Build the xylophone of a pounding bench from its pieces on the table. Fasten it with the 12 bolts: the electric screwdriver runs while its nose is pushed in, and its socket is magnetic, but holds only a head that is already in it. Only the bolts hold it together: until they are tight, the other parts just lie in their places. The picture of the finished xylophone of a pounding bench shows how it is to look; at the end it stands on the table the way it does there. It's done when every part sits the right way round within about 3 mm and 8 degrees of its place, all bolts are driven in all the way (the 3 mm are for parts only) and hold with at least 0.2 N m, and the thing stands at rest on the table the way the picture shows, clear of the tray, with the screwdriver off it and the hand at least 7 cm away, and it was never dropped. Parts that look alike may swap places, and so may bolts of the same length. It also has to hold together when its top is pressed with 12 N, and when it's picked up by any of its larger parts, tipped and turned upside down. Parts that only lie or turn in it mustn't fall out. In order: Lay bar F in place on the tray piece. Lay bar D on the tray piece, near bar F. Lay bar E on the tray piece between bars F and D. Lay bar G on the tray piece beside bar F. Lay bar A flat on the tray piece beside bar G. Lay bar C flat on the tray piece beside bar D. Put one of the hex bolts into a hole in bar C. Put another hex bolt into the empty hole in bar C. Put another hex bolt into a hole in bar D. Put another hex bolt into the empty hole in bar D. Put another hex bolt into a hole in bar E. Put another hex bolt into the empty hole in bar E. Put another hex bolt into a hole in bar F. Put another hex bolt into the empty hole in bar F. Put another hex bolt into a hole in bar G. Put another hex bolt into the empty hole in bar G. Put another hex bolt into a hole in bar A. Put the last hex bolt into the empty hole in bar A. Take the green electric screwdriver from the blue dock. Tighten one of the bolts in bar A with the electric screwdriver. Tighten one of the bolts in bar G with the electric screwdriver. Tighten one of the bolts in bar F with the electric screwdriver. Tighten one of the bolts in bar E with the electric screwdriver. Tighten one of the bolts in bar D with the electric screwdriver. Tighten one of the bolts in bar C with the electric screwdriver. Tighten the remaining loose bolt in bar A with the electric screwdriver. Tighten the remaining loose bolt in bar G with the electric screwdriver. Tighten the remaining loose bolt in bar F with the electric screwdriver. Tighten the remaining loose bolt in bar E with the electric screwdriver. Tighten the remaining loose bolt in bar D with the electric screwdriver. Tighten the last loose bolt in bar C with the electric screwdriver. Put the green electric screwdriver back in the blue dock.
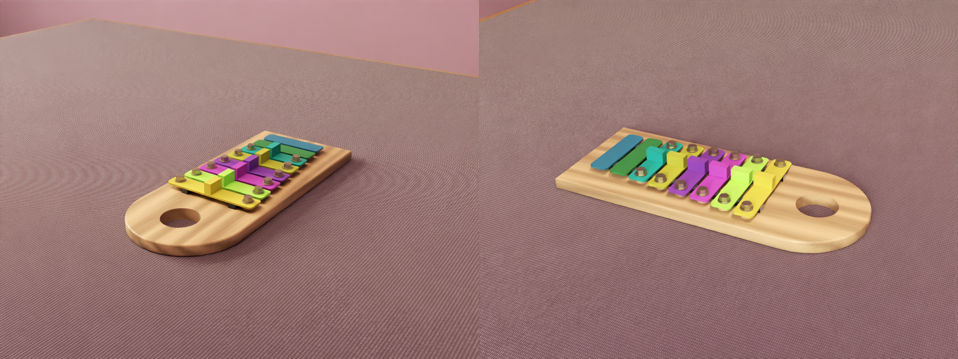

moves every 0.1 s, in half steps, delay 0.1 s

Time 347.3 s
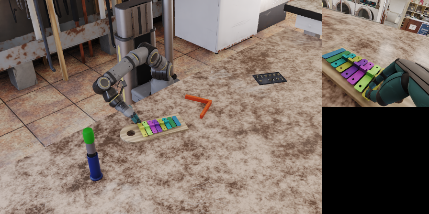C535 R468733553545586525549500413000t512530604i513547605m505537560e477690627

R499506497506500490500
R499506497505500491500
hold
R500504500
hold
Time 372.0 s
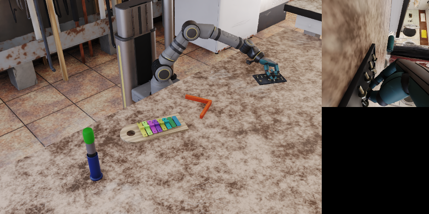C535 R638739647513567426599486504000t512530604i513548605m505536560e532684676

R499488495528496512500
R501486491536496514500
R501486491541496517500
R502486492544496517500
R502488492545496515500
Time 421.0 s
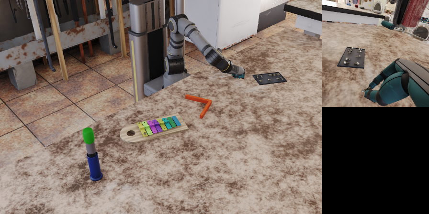C535 R585723624515585551596499473000t513529604i513548605m505537560e516673672

R419500449491524504500
R419500449491524504500
R419500452491524504500
R419500452492526505500
R418498451492526505500
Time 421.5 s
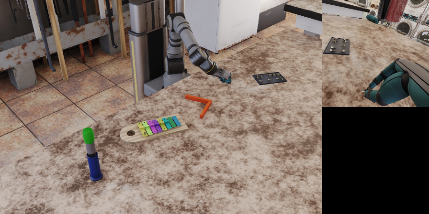C535 R569724614521588542590499457000t513529604i513548605m505537560e513672677

R418498451492526505500
R418498451492524505500
R419498452492524505500
R419498452492524505500
R419500452491524507500
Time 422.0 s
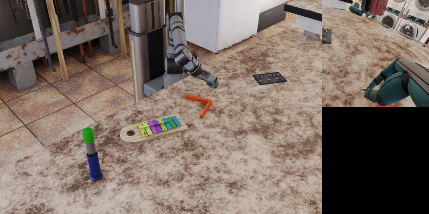C535 R551723603526591532580499440000t513529604i513548605m505537560e511671678

R419500452493526508500
R419498452493526508500
R419498452494526506500
R419500452493524508500
R420500450493524508500
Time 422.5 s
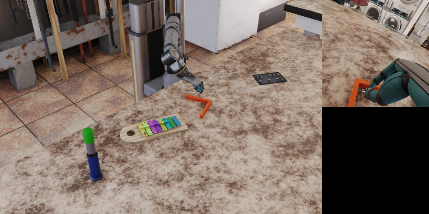C535 R534723593527593523568499427000t513529604i513548605m505537560e510672676

R420502450493524508500
R420500450493526508500
R419500452493526508500
R421500453496526507500
R419500452496524507500
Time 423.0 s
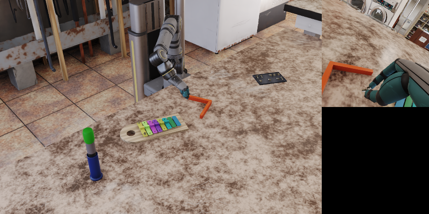C535 R519723583525595515556499417000t513529604i513548605m505537560e509672672

R421500453495524509500
R421502453495524509500
R424500452495526509500
R422500451495526509500
R423500449497526510500
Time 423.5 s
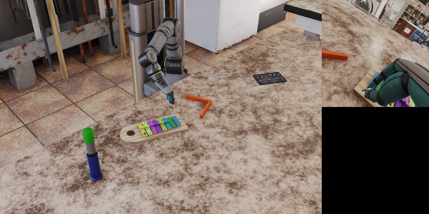C535 R501724572522597508539499408000t513529604i513548605m505537560e506675665

R422500451497526510500
R423500449497526510500
R422502451497524510500
R424508452497524510500
R425512453498524508500
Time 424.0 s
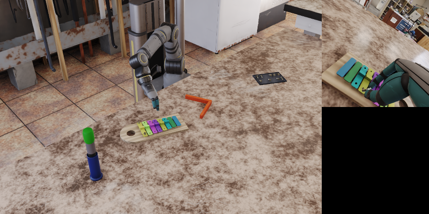C535 R485724562517599503522499403000t513529604i513548605m505537560e502678656

R434516458498522508500
R443518463499518506500
R456518472497514505500
R468514479498510503500
R482510487
